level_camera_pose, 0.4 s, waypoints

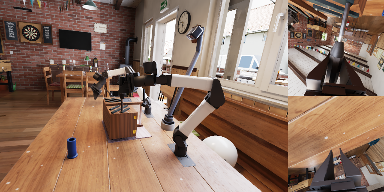R -427 398 1368, -53 81 -25, 13 -21 -97, 22. L -111 184 808, -94 20 27, -27 3 -96, 34. Camera 483, 2 24 97, 100 -7 0
R393600592447581475513479403022 L472546452406520527473503404034

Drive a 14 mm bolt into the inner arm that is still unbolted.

R413604625462592493517500401022 L472546452406520527473503404023
